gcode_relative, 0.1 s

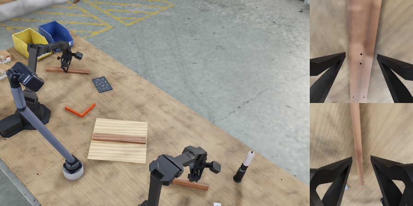R 365 -476 75, 0 0 -100, 86 52 0, 36. L 479 692 21, 0 0 -100, 75 66 0, 62. Camera -453 -778 1339, 59 43 -69, 66 -74 10

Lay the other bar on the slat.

T1 G91 G1 X-1.1 Y-0.1 Z-0.4
T2 G91 G1 X0.1 Y0.0 Z-0.8
